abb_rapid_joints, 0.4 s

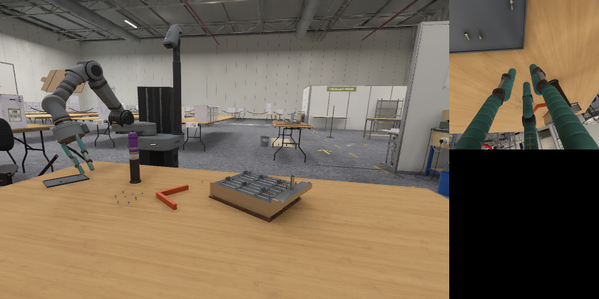R joints 21 -11 29 112 21 57 -155, 547 18 819, 1 45 -89, -97 -20 -11, 34. Torso joints 632. Base. Camera 1300 749 1086, -96 -18 -19, -19 98 2
MoveAbsJ [21.2,-11.4,29.2,112.3,20.7,57.4,-155.0], vmax, fine, tool0;
g_MoveTo 33.8;
Set_torso [632.0];
Set_base [0.0,0.0,0.0];

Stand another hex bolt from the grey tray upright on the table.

MoveAbsJ [22.3,-13.8,25.4,114.3,12.2,54.1,-161.5], vmax, fine, tool0;
